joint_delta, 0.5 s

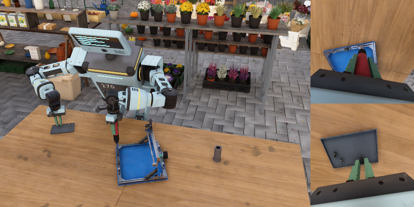R joints 84 73 -70 133 -108 86 30, 357 -316 26, -1 0 -100, 48 -88 -1, 14. L joints 120 37 -81 105 89 -98 158, 508 163 170, 5 1 -100, -100 -1 -5, 31. Torso joints 359. Base. Camera 1747 778 1190, -81 -25 -53, -28 96 -2

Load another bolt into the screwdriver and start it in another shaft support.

R493499496496491493499500 L496501499499499504498469
